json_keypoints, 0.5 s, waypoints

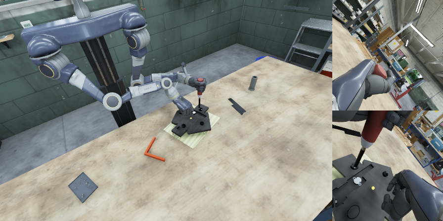R 342 318 116, 0 0 -100, 87 49 0, 1, tips 18 35 106, 18 59 108, 6 43 74, -10 40 66, -21 39 59. L 371 410 283, 82 -57 9, -56 -82 -10, 0, tips 36 -65 102, 19 -34 73, 5 -33 72, -9 -29 68, -20 -28 66. Base. Camera 941 -76 829, -67 30 -68, 50 86 -12
{"right": {"points": [342.5, 318.4, 236.2, 333.1, 313.3, 116.2, 351.3, 323.6, 116.1], "thumb": [18.0, 35.4, 105.8], "index": [18.2, 59.0, 107.7], "middle": [6.5, 43.5, 73.7], "ring": [-9.7, 40.3, 66.1], "little": [-21.3, 39.1, 59.3]}, "left": {"points": [273.2, 477.7, 272.5, 365.9, 401.4, 281.7, 377.1, 417.8, 283.7], "thumb": [36.4, -65.3, 101.9], "index": [19.5, -34.5, 73.0], "middle": [5.5, -33.2, 72.2], "ring": [-8.7, -28.8, 67.6], "little": [-20.2, -28.3, 66.2]}, "base": [0.0, 0.0, 0.000]}

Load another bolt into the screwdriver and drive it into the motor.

{"right": {"points": [342.4, 318.3, 236.3, 333.0, 313.2, 116.3, 351.1, 323.4, 116.3], "thumb": [18.0, 35.6, 105.9], "index": [18.1, 58.8, 107.6], "middle": [6.4, 43.6, 73.8], "ring": [-9.8, 40.4, 65.4], "little": [-21.2, 39.2, 59.4]}, "left": {"points": [275.5, 478.7, 269.6, 368.0, 402.2, 278.1, 379.5, 419.0, 280.1], "thumb": [33.5, -74.0, 96.4], "index": [22.1, -42.5, 54.0], "middle": [5.6, -44.2, 55.2], "ring": [-10.6, -43.5, 53.8], "little": [-22.2, -39.3, 47.3]}, "base": [-0.1, 0.0, 0.000]}
